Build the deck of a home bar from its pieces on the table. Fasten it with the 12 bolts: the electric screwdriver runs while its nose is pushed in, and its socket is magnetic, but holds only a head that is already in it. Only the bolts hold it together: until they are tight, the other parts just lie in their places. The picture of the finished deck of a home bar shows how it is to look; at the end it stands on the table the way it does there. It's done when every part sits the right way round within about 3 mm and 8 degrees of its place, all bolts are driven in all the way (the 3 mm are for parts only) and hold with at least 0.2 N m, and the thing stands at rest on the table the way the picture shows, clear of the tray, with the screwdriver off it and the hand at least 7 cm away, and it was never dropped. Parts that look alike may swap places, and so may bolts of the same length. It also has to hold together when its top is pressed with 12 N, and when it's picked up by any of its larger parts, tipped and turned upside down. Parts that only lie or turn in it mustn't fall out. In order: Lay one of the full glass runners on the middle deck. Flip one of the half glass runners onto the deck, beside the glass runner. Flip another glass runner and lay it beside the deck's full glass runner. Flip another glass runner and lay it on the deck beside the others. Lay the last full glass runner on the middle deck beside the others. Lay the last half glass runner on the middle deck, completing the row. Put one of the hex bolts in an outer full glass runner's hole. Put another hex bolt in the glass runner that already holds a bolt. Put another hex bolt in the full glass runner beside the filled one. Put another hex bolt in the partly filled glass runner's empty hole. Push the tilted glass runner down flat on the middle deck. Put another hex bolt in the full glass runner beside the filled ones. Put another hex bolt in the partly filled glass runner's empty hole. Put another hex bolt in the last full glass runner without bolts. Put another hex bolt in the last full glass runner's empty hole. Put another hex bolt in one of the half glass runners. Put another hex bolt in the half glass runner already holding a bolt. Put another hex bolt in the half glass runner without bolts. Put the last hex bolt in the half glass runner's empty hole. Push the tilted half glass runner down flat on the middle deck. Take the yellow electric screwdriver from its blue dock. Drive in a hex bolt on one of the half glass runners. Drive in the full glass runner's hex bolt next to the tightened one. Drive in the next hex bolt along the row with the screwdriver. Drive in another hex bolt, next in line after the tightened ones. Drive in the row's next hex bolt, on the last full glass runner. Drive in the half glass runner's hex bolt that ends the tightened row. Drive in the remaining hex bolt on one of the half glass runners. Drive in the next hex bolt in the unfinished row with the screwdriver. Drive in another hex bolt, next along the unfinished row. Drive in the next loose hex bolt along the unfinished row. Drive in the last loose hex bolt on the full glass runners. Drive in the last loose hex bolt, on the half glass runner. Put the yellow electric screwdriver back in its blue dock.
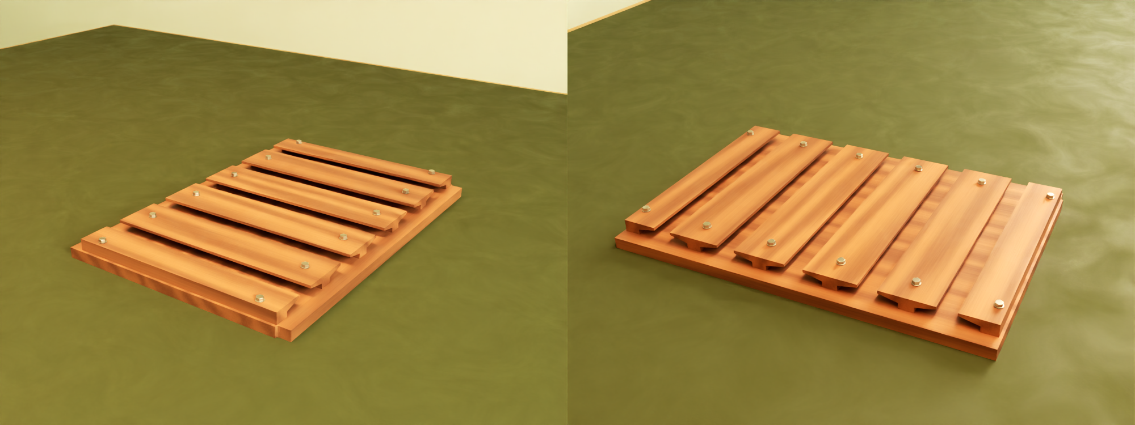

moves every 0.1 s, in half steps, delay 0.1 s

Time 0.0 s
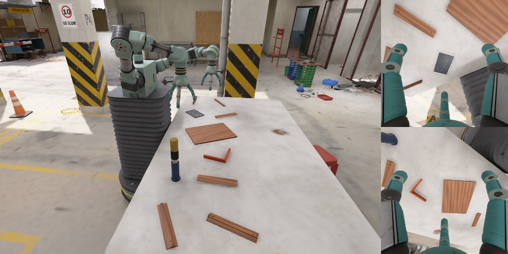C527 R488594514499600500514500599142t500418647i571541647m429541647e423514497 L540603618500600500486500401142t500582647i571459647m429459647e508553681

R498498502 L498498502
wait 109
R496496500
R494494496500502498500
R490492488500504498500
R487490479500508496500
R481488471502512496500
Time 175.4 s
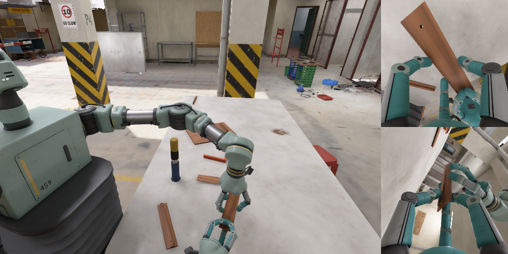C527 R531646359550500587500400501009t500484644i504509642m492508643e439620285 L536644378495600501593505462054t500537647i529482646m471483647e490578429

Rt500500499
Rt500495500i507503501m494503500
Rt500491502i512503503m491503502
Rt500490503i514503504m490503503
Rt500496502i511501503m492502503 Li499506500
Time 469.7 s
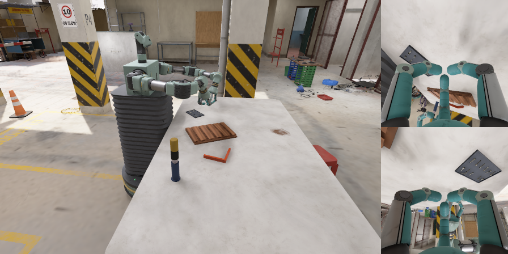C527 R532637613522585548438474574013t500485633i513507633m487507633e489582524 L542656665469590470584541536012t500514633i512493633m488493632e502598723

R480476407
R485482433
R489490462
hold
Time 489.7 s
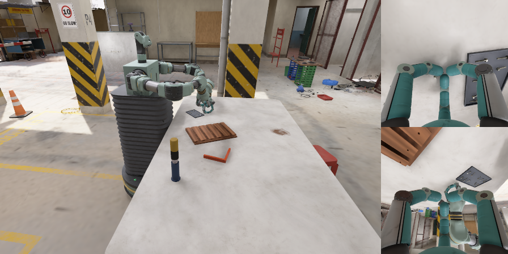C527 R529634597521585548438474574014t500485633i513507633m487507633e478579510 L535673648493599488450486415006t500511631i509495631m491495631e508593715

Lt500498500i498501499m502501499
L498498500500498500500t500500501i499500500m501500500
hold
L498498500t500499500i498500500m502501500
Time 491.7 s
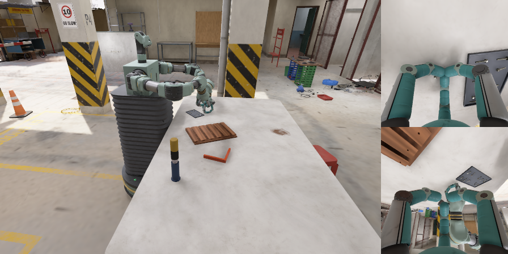C527 R529634597521585548438474574014t500485633i513507633m487507633e478579510 L535673648493599488451486414000t500508631i507496631m493496631e508593715

L498472500
L500454500498490502500t500498499
L500442498498476506500
L504440500495452514500
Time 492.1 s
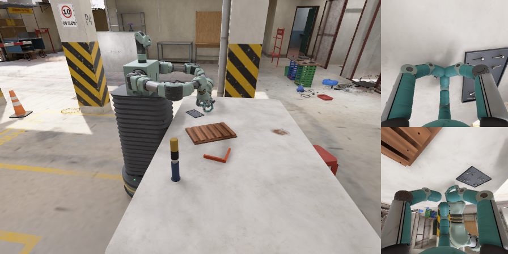C527 R529634597521585548438474574014t500485633i513507633m487507633e478579510 L535669648493599488452486413000t500508632i507496631m493496631e508591715

L506448500495428522500
L510460502493406528500
L510472504493390534500
L510482504494380540500
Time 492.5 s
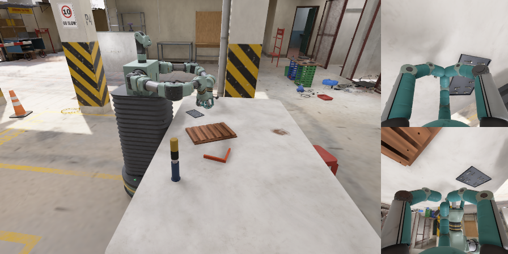C527 R529634597521585548438474574014t500485633i513507633m487507633e478579510 L537662648488598481488480403000t500508632i507496631m493496631e507589717

L512486504494376544500
R500496506 L512486504496376550500
R503496516 L512486504498378554500
R511494536502502500500 L512488504500378558500
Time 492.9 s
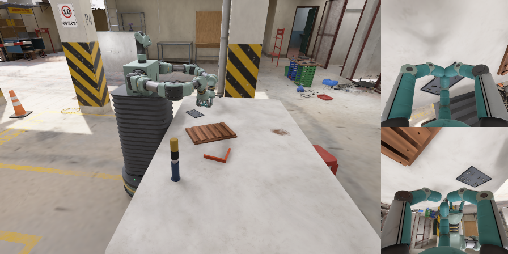C527 R529634597521585548438474574014t500485633i513507633m487507633e478579510 L538660648482593469553482417000t500508632i507496631m493496631e505593720

R516492561 L512488504504380562500
R523490587502502498500 L512488502505382566500
R528484609502502498500e561494586 L512488502505386570500
R531482621504504496500 L510488502507388574500e496532496
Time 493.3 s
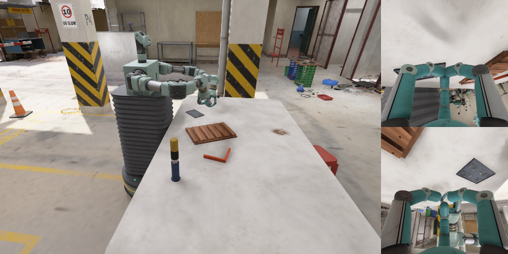C527 R532633606522585549439473574014t500485633i513507633m487507633e483579515 L540658648476587456593508465000t500508632i507496631m493496631e503597722

R531482629 L510488502509392578500
R531486631504504498500 L510488502511394582500
R531488631504504498500 L510488502513398587500
R531494625504504498500e546502618 L510488500513404585500
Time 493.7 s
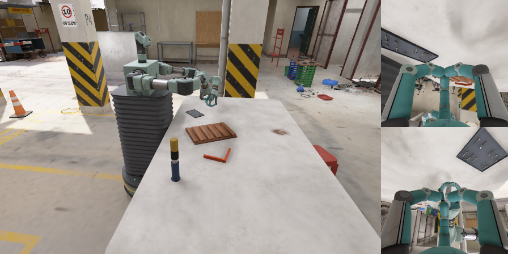C527 R537631626523584550440472575014t500485633i513507633m487507633e492579531 L542656649470578444586547520000t500508632i507496631m493496631e502602722

R530504617 L508488500513414581500
R526514599504502498500 L506490500511430568500
R521524577 L504492500510448552500
R516528553 L500496500507466534500
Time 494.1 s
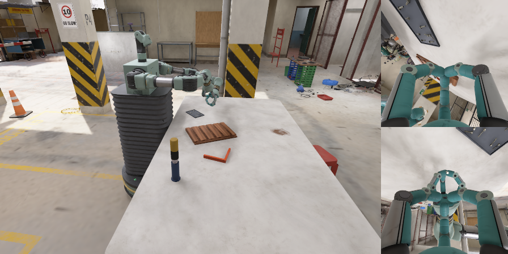C527 R542632643524583551441472575014t500485633i513507633m487507633e498579548 L544655649467568435544572554000t500508632i507496631m493496631e502603721

R511526532 L500494498
R507518516
hold
hold
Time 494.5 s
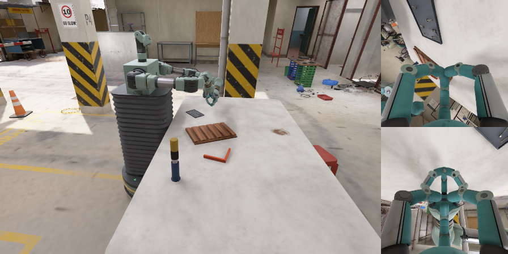C527 R544636649525582551441471575014t500485633i513507633m487507633e500582555 L544654649467566433529575559000t500508632i507496631m493496631e502604721

R498500500
hold
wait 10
R496502496
R494512492
